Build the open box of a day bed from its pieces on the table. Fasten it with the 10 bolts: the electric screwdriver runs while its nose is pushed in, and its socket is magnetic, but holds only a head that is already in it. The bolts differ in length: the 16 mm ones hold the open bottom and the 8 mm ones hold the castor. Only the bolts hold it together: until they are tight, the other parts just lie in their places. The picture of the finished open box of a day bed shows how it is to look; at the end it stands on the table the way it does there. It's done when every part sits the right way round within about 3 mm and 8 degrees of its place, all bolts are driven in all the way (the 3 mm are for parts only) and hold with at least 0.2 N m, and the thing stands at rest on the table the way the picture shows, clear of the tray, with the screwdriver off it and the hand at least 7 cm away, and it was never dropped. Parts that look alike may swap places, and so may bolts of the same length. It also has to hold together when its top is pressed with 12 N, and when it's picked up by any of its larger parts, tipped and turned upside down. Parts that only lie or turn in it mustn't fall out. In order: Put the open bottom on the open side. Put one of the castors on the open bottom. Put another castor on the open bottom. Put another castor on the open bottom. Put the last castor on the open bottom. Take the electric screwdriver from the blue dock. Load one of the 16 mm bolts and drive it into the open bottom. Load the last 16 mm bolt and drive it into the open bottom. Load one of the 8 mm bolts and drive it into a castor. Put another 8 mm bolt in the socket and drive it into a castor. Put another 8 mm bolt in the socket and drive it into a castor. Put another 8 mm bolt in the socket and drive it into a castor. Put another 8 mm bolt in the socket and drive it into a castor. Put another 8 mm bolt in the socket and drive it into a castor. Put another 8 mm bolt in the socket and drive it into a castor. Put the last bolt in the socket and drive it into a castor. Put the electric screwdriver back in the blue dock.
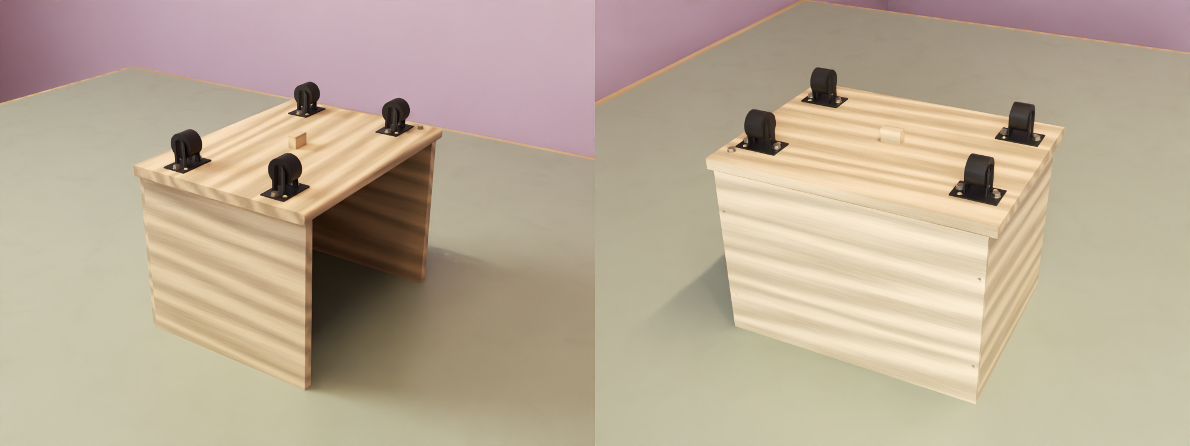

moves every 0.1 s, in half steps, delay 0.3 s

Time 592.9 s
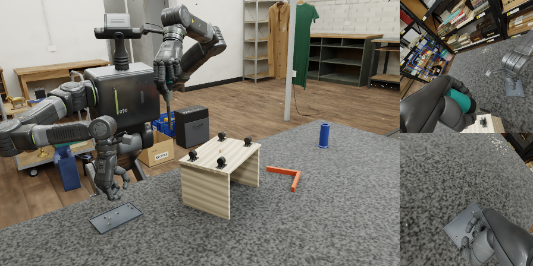C521 R431632466539586533462548421002t518535607i518559608m506543574r490540566l479539559e347584473 L477558482502600498526501597030t515480624i523436626m507436625r490457556l478458551e511526568

R473528500462450523500
R480530501471462517500
R486532501482474510500
R494528501491488504500
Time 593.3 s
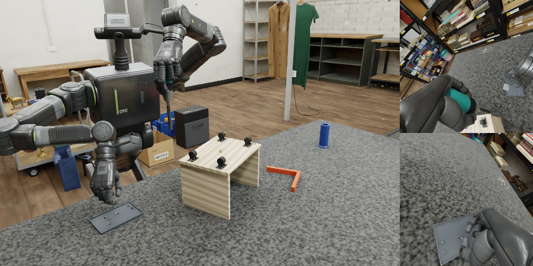C521 R424639464515598516493517402002t518535607i518559608m506543574r490540566l479539559e344583474 L477558482502600498526501597030t515480624i523436626m507436625r490457556l478458551e511526568

R497520503
R500510502498500500500
hold
R501498504
